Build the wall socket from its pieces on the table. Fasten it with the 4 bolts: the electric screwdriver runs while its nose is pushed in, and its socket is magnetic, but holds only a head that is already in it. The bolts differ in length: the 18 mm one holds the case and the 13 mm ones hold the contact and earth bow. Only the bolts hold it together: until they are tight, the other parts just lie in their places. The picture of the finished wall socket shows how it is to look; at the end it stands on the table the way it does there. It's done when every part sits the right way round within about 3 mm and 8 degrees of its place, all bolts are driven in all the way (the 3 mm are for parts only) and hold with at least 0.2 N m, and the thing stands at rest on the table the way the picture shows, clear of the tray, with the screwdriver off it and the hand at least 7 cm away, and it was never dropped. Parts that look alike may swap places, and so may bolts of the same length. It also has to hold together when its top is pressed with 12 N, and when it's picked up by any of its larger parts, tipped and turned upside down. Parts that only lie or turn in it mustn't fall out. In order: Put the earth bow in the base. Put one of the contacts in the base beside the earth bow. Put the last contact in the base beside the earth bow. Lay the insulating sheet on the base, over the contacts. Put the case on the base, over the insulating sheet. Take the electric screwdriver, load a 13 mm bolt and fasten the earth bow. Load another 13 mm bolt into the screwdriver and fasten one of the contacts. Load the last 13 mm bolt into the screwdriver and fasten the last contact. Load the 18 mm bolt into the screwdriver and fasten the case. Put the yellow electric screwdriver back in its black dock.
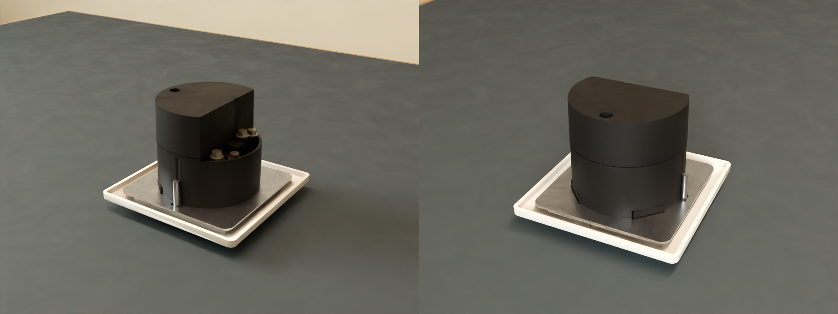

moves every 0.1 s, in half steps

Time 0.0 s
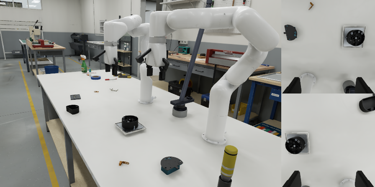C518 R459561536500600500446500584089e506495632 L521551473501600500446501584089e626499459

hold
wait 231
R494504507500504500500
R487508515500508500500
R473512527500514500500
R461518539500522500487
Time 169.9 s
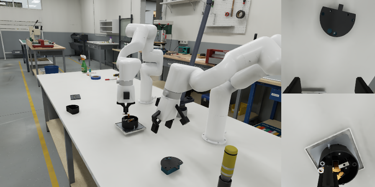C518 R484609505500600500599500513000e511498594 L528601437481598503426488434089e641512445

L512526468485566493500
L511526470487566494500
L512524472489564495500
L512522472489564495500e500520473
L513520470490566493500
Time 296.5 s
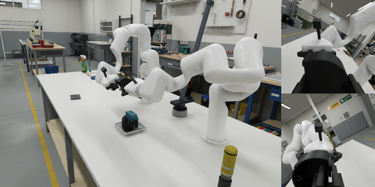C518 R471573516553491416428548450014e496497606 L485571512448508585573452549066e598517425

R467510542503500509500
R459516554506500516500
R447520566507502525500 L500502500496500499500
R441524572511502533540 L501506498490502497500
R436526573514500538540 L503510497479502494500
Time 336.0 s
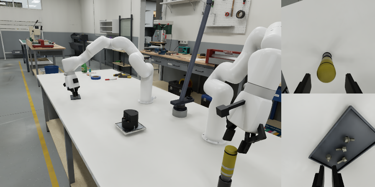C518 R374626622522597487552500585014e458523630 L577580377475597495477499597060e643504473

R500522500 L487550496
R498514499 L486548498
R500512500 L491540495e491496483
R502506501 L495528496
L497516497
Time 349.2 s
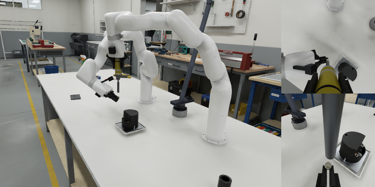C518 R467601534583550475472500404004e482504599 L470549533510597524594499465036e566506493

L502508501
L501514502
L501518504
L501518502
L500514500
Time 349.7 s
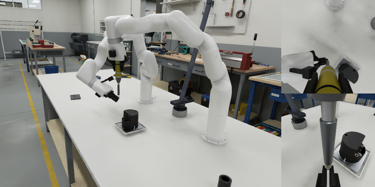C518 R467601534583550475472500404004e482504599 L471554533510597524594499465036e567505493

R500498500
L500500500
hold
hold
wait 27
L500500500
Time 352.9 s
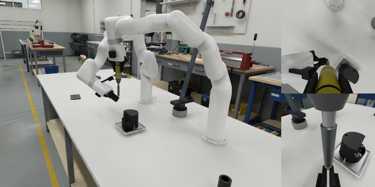C518 R467600534583550475472500404004e482504600 L471554533510597524594499465036e567505493

L500502500
L500502500
L500502500
hold
L500502500
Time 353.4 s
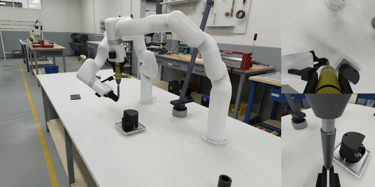C518 R467600534583550475472500404004e482504600 L471555533510597524594499465036e567505493

L500502500500490500500
L500504500498480499500
L500502500498476499500
L500502500500476500500
L499504498500474500500
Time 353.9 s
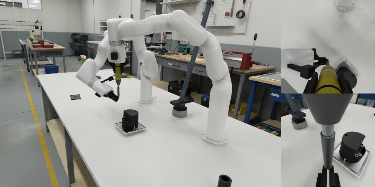C518 R467601534583550475472500404004e482504599 L470556533505597525599499483036e570503492

L499504498500474500500
L500504500498476499500
L500504500498476499500
L500504500498476499500
L499502498498476499500
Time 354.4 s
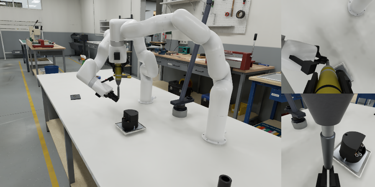C518 R467601534583550475472500404004e482504599 L470556534500597525600499506036e574501492

L501502498500476500500
L500502500498476499500
L500500500498474499500
L499502502498476499500
L500500500500476500500
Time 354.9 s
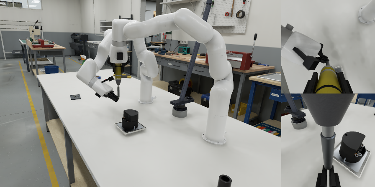C518 R467601534583550475472500404004e482504599 L470556534494597524596499529036e577500491

L500500500498476499500
L500500500498476499500
L498500499500476500500
L499500498500476500500
L500500500498476499500
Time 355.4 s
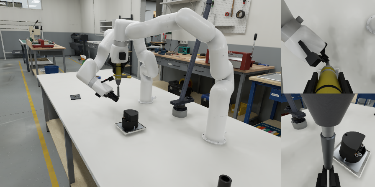C518 R467601534583550475472500404004e482504599 L470556533489597522587499549036e579499491

L500500500498474499500
L498500499498476499500
L499500498500476500500
L500500500498476499500
L500500500498476499500
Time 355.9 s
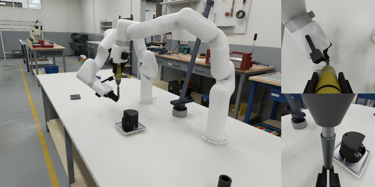C518 R467601534583550475472500404004e482504599 L470556534484597518574499568036e581498490

L500500500498478499500
L499500498500486500500
hold
hold
hold
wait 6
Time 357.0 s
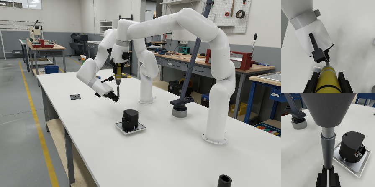C518 R467601534583550475471500404004e482504600 L469556533483597517568499574036e582498490

Le493500483
hold
hold
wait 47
R500500500500500500514
R500500500500500500508
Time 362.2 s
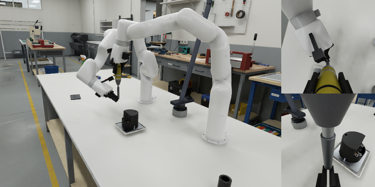C518 R467601534583550475471500404004e482504599 L469557533483597517568499574036e581498488

hold
hold
hold
R495498503
R491494503
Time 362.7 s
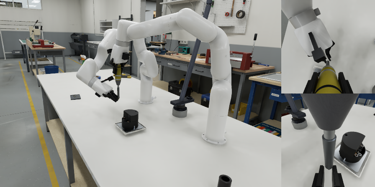C518 R467600534583550475472500404014e482504600 L469557533483597517568499574036e581498488

R478492510499500502500
R468490517497498503500
R452494534493494510500 L504498493
R443500545489488516500 L507500483
R433506555485484521500 L511500462
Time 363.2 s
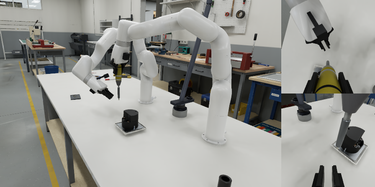C518 R455599542580556477478491403014e481504601 L470557531483597517568499574036e582497487

R430516567482480526500 L520500441
R427522570481478530500 L527500423
R425524569480476532500 L532502414502500501500
R425524569480474532500 L532504407
R427522570483474530500 L528506412502500501500
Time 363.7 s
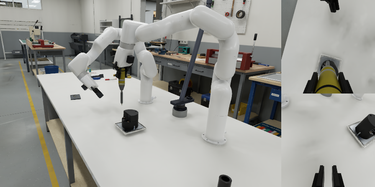C518 R435605561567572481504470405014e479505605 L478558509482597518568499574036e593494481

R425520569485472531500 L525516430
R426518566485470531500 L519530451500500500500
R425520569487470530500 L514544475
R428524574487470530500 L507552485
R425524578489468530500 L501548496
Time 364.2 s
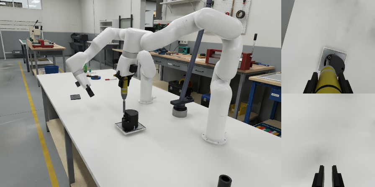C518 R416610580549586486539464415014e476505609 L481569500482597518568499574036e598494479

R422524581491468531500 L499540502
R427524576492468527500 L498526501
R429524577494466527500 L498514501
R427524576494466527500 L498504499
R426520572496466528500 L500498500
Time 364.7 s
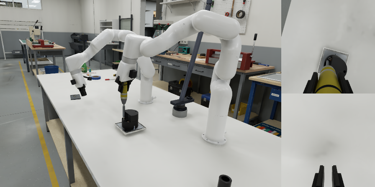C518 R395617601530595492571472435014e472508613 L481574500482597518568499574036e596494479

R428520572498464527500
R426516572498464527500
R426518574500464527500
R429522571501464525500
R436520560501468523500
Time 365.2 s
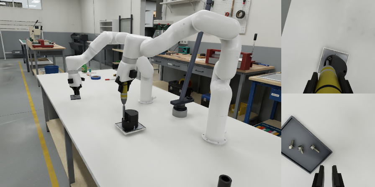C518 R376622620509600498592491463014e467512618 L481574500482597518568499574036e596494479

R447518553503474520500
R462510537502482513500
R475506522502488509500
R484502510
R496502505501498502500
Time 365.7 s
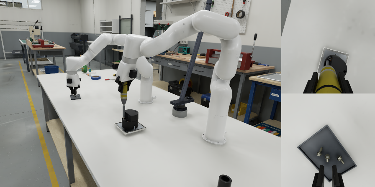C518 R369624628500600500597500475014e463515621 L481574500482597518568499574036e596494479

hold
hold
hold
R500500500
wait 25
L497500497
L497502497
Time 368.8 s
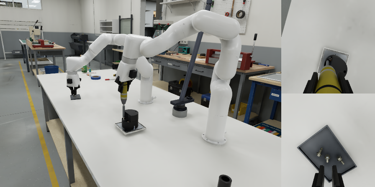C518 R369624628500600501597500475014e463515621 L481575500482597518568499574036e596494479

L499504498
L500502500
L499502498
hold
L502498499
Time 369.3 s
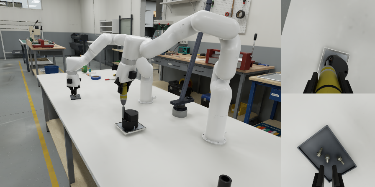C518 R369624628500600501597500475014e463515621 L480576500482597518568499574036e595494479

L504498501
L503498505
L499498504
L498498499
L499500496
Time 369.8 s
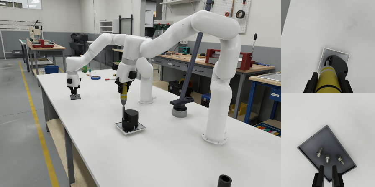C518 R369624628500600501597500475014e463515621 L481576500482597518568499573036e595494479

L501500496
L502500501
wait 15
L500498500
hold
hold
hold
hold
hold
hold
hold
hold
hold
hold
hold
hold
hold
hold
L500498500
R498504499 L500500500
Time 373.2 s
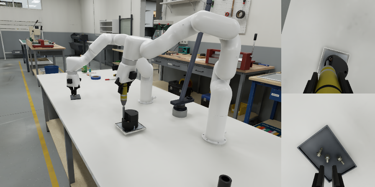C518 R369624628500600501597500475014e463515621 L481576500482597518568499574036e595494479

R498508499 L499502502
R498518499 L499504502
R500524500 L499504502
R502526501 L498502499
R500522500 L499500498
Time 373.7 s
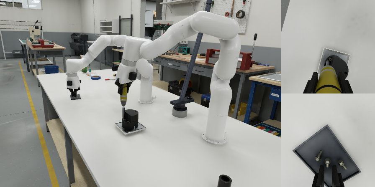C518 R369629628500600501597500475014e462517621 L481577500482597518568499574036e595494479

R500516500
R500510500 L503502497
L502502501
R500502500500500500493 L501502504
R500502500500500500493
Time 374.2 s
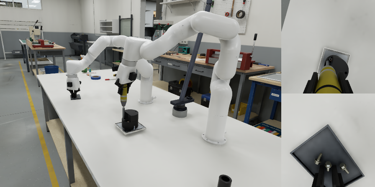C518 R368631628500600501597500475014e461518621 L481578500482597518568499574036e595494479

R500502500500500500493 L499500502
R500502500500500500495
L502502501
L502504501
L502506501
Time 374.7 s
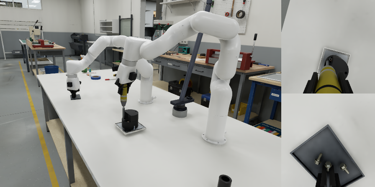C518 R368631628500600500597500475005e461518621 L481578500482597518568499574036e595494479

L502510501
L502512501
R500494500 L500512500
R500484500
R499466498
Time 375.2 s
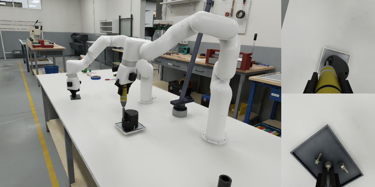C518 R369630628500600500597500475004e461518621 L481578500482597518568499574036e595494480

R499456498
R499460498 L500510500
R502474501
R502488501 L500510500
R499494502 L500510500
